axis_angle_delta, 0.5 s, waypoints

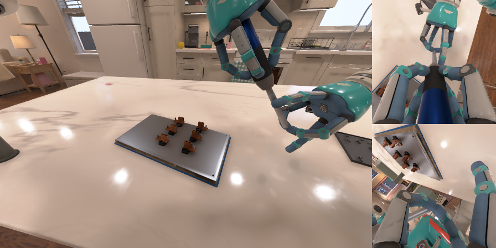R 390 -181 109, -17 80 -58, -98 -20 0, 0, tips 0 -6 110, 75 0 122, 0 6 110, -75 0 122. L 409 -99 223, -13 -60 -79, -34 -72 60, 23, tips 0 19 121, 18 0 121, 0 -18 121, -19 0 122. Base. Camera 166 7 263, 83 7 -56, 8 -100 0

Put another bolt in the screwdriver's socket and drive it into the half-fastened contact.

right position: 0.0 0.0 0.0; gripper: 0.4; thumb: 0.0 -0.3 0.0; index: 0.0 0.0 0.0; middle: 0.0 0.4 0.0; ring: 0.0 0.0 0.0
left position: 0.0 0.0 0.0; rotation: 0.30 -0.80 0.52 0.1; gripper: 0.9; thumb: 0.0 -2.8 -2.0; index: -3.8 -0.1 -3.1; middle: -0.1 3.9 -3.4; ring: 3.9 -0.1 -3.3
base: 0.0 0.0 0.0
